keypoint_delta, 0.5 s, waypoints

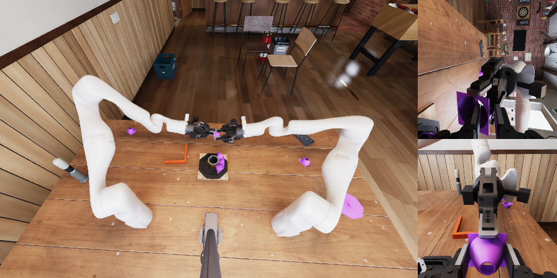R 55 679 568, -96 26 5, 5 1 100, 45. L 15 662 571, 98 17 -5, 17 -98 0, 18. Camera 819, 0 79 62, 100 0 0

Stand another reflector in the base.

R500500500500500505499500495 L500499499496520502502484502
